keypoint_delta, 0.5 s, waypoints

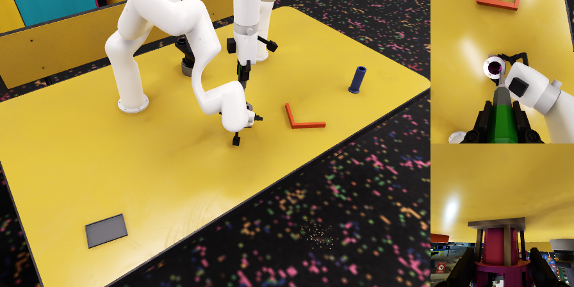R 109 862 968, 18 60 78, -97 0 22, 72. L 98 658 959, 1 100 -2, 20 -2 -98, 28. Camera 1674, 0 73 69, 100 -1 0

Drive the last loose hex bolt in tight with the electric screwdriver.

R500500501490501500509500497 L495485509494501530506499474
